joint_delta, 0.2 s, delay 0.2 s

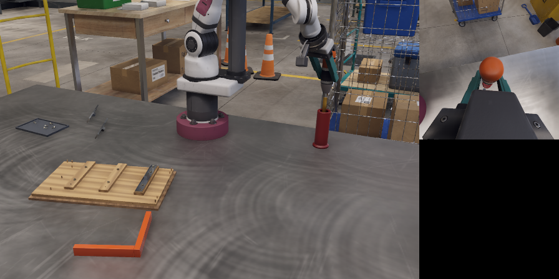R joints -73 16 115 27 68 -136, -41 377 976, -58 20 -79, 31 95 1, 34. Camera 1176 582 1318, -82 -39 -41, -42 91 -1

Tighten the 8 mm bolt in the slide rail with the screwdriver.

R509433430409630594490
